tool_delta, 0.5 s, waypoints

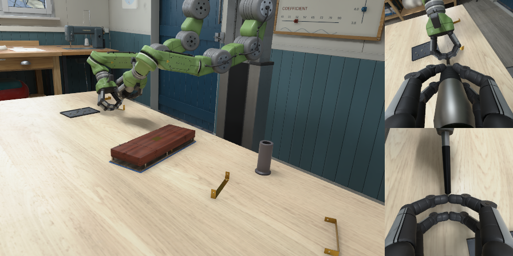R -342 397 1395, 38 81 -45, -76 0 -65, 0, tips 18 -7 130, 18 6 130, -18 6 131, -18 -7 130. L -268 297 1309, -47 65 60, 86 18 48, 11, tips 20 14 144, 18 -13 144, -18 -11 144, -18 15 144. Base. Camera 423, 1 32 95, 100 -5 0

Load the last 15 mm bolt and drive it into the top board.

R500500500t500502499i500497498m500497498r500503499 L500500501500500514489t498486493i504523488m500523487r500475488 B500500500
